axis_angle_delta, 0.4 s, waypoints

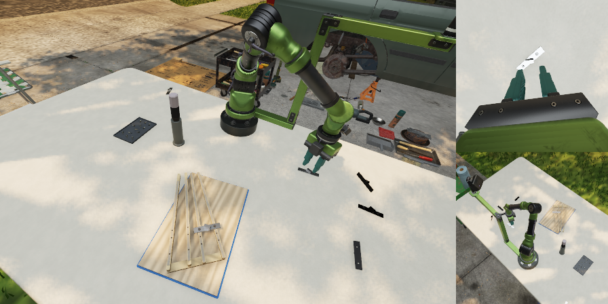R 131 347 52, 0 0 -100, 41 91 0, 32. Camera 721 275 562, -66 -29 -69, -47 88 8

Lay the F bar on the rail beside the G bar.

position: -0.7 0.1 -3.5; rotation: 0.37 0.93 0.04 0.2
